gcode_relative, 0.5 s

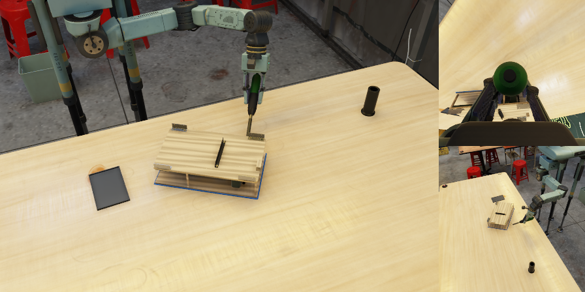R 615 465 855, 32 -17 -93, 58 82 5, 30. Base. Camera 1669 -11 1713, -69 23 -68, 34 94 -3

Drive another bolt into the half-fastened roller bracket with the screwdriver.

G91 G1 X9.3 Y-7.4 Z-3.3 A0.0 B0.0 C0.0 S1.5
